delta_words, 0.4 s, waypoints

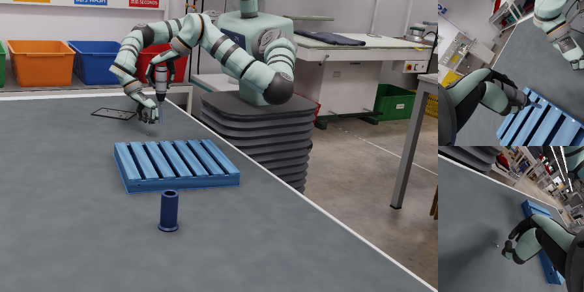R -203 525 1586, 0 100 0, 90 0 -44, 0, tips 15 30 91, 15 49 92, 5 36 62. L -145 340 1406, 0 100 0, 100 0 5, 25, tips 12 -18 104, 20 -55 105, 5 -56 105. Base. Camera 567, 3 35 94, 100 -9 0

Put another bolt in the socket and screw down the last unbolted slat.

R right 3 down 20 away 4 tipaway 0t500500500i500500500m500500500 L up 1 close 15t503475492i498513496m500512495 B500500500
